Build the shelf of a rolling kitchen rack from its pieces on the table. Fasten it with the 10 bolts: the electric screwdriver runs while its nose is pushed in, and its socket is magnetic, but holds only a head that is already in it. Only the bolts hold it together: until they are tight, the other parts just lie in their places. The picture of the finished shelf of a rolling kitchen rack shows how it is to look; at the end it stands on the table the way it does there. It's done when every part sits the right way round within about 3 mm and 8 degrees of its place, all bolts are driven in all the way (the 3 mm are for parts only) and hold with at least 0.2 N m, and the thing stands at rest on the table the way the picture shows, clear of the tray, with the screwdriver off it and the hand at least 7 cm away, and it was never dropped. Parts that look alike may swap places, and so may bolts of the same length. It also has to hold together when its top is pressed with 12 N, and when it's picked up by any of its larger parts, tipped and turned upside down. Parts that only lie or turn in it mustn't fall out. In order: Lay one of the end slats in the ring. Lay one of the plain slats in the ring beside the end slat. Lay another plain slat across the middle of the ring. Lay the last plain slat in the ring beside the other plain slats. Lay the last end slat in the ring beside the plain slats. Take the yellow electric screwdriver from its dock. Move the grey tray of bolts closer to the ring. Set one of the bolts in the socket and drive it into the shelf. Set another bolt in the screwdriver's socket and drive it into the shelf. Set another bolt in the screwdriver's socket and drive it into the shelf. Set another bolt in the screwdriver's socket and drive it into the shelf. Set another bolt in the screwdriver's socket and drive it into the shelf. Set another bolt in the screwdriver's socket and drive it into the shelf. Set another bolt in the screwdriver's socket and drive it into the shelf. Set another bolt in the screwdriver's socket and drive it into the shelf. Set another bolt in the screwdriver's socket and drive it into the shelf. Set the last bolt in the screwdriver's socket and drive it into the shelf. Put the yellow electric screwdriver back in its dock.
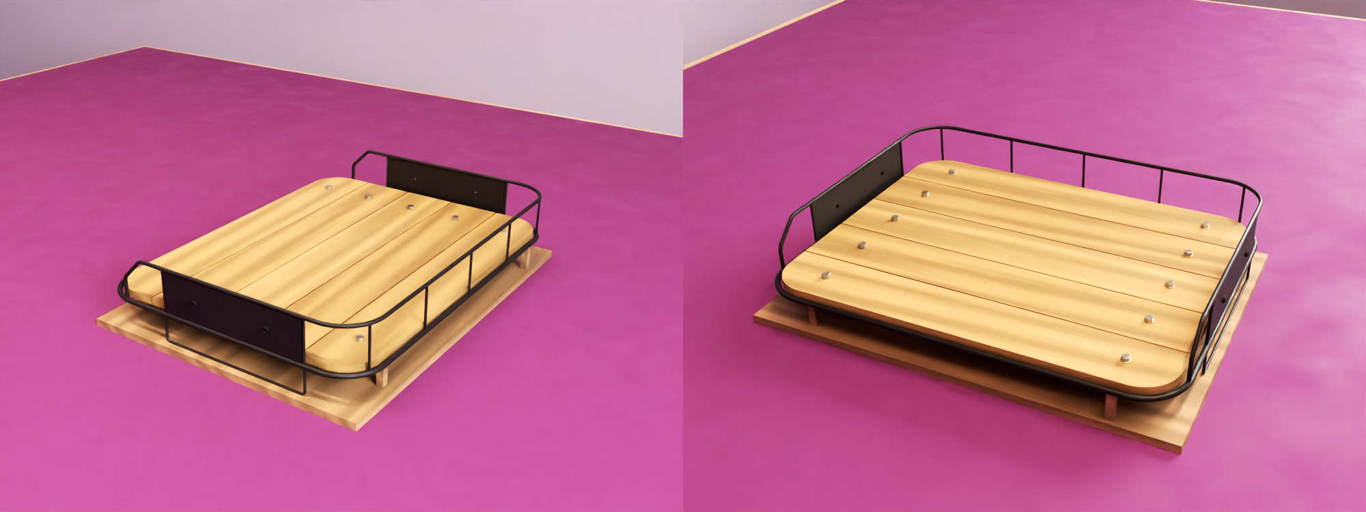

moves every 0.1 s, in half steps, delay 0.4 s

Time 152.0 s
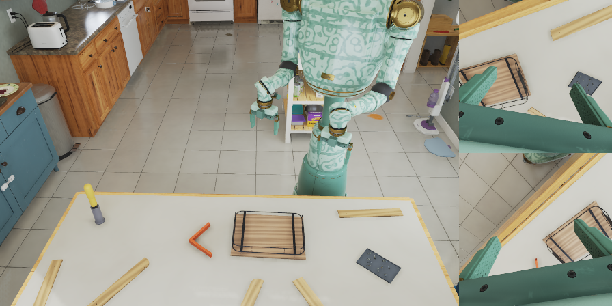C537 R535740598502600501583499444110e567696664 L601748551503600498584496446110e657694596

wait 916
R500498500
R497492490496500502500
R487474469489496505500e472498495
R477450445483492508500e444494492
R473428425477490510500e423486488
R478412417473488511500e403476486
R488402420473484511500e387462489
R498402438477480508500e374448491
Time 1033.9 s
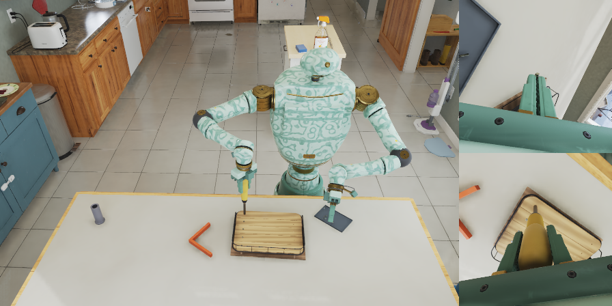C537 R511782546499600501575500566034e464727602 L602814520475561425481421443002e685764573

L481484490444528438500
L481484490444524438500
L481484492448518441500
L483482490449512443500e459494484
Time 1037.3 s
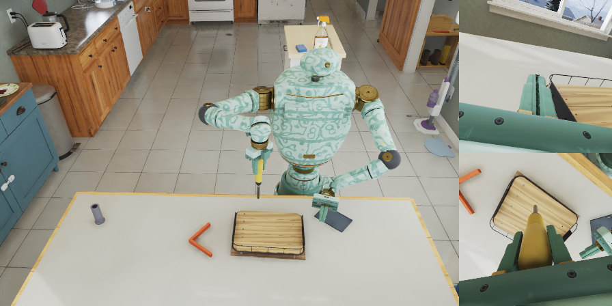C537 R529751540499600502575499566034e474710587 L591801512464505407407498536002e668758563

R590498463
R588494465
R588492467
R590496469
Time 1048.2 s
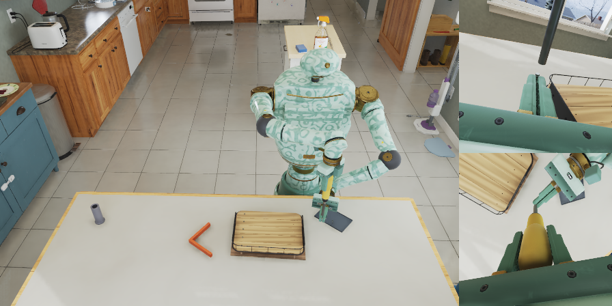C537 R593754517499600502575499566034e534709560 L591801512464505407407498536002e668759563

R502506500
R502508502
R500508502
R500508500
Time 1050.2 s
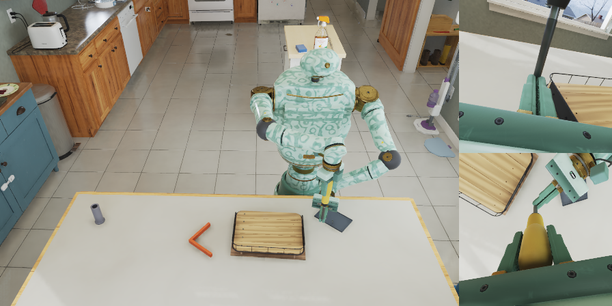C537 R593760516499600502575499566034e534713560 L591802512464506407407498536002e668759563

hold
hold
R500502500
hold
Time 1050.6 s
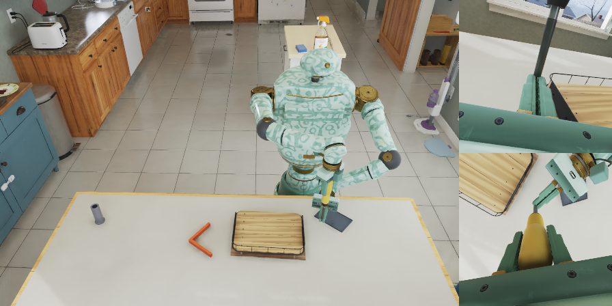C537 R593760516499600502575499566034e534713560 L591802512464506407407498536003e668758563

hold
hold
hold
hold
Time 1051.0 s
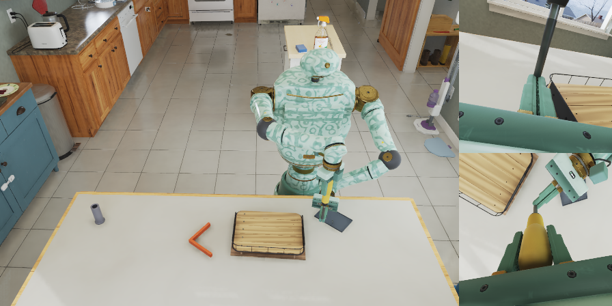C537 R593759516499600502575499566034e534712560 L591802512464506407407498536001e668758563

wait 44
L500496500498500500514
hold
L500496502
hold
hold
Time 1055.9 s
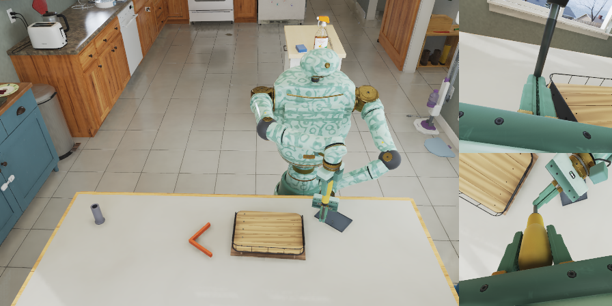C537 R593759516499600502575499566034e534712560 L591802512464506407407498536001e668758563

R500486502 L505502511502500500500
R498476504 L508504523504500500500
R484474519 L515510532524500500500
R466482535 L522520536550498499500e537464494
R449496551 L525530533571496497500
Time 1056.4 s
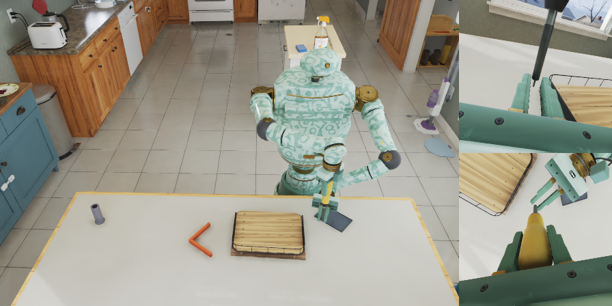C537 R593760516500600502575499566034e534713560 L591801512464505407407498536015e668758563

R435510564 L523538526583492498500
R429520567 L525538527584484502500e524440482
R431522565 L525530527581474510500
R440526560 L524524522572460519500
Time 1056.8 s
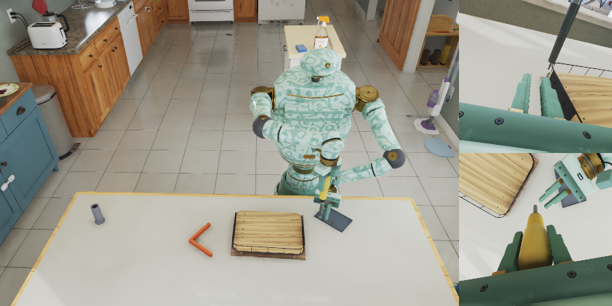C537 R590756520500600501575500566034e528710561 L594805518465524409406491534015e673756563

R453534552 L520518520560446528503
R469540533 L515514514545434535500
R487540513 L511510509530428537495e509522511
R496534502 L509510507522426538500
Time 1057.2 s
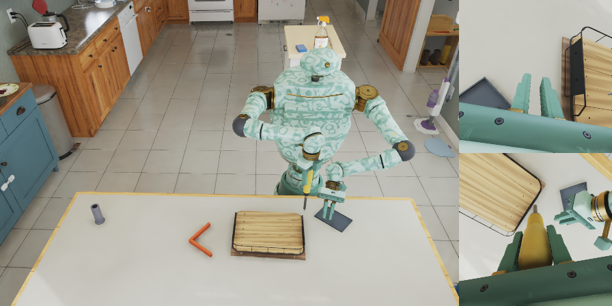C537 R575760533500600501575500566034e507711565 L600815525472571436404473511015e679744560

R500526502 L510508505520424538500
R500514502 L510506505520424538500
L507506507518424538500
R500498502 L509506507519424536500
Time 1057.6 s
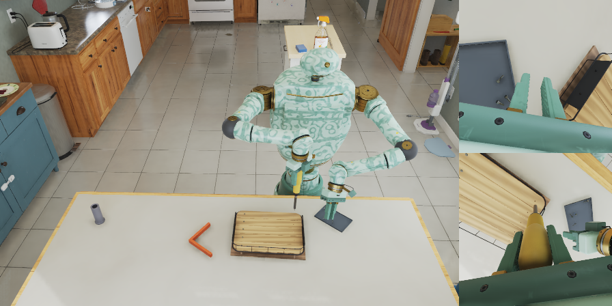C537 R568769540500600502575499566034e499716568 L604819529478585452423455456017e682746562

L509506507519424536500e506524517
L507506507519422536503
L506506505519422536500
L507508507519422534495
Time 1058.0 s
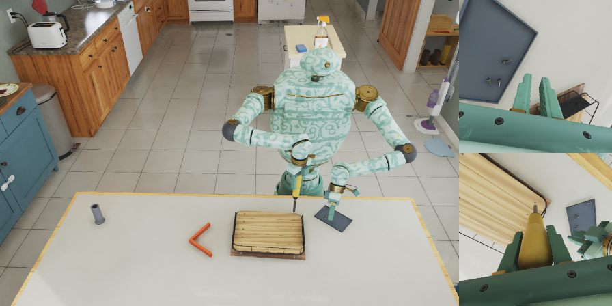C537 R567773540500600502575499566034e498719568 L605821531480586453477449417013e685753566

L507508509519424534500
L507506507517426534500
L509506507515430530500
L508510505512448521500e503514512
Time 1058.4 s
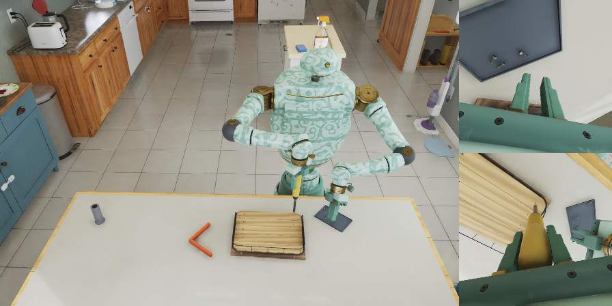C537 R567773540500600502575499566034e498719568 L606823533484588455541465416016e686759571

L504514502507470513500
L502508502503488506500
L500502502
hold
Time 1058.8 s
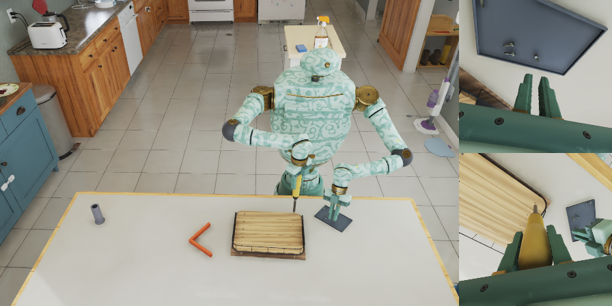C537 R568773540500600502575499566034e498719568 L607824534486590459586491451011e687766576

hold
hold
hold
hold
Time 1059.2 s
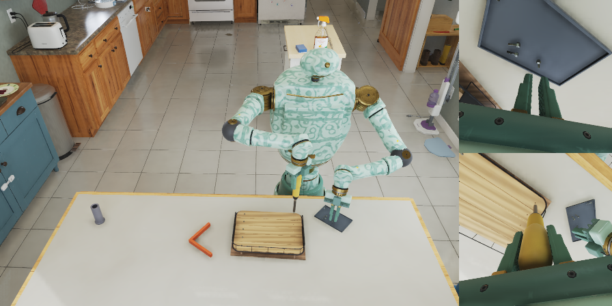C537 R568773540500600502575499566034e498719568 L607826534486591460593498463011e687767577

hold
hold
hold
hold
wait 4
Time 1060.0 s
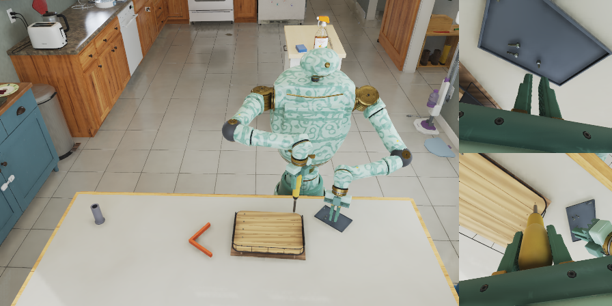C537 R568773540500600502575499566034e498719568 L607827535486591460593498463011e687767577

hold
hold
hold
hold
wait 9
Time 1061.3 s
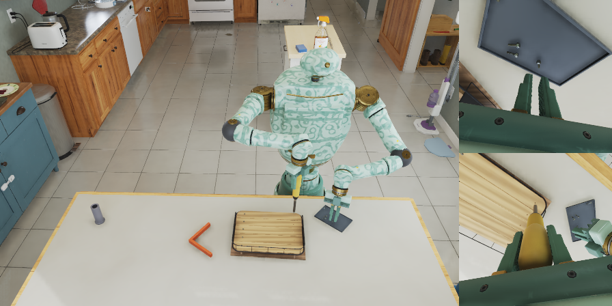C537 R568773540500600502575499566034e498719568 L607827535486591460593498463011e687767577

hold
hold
hold
hold
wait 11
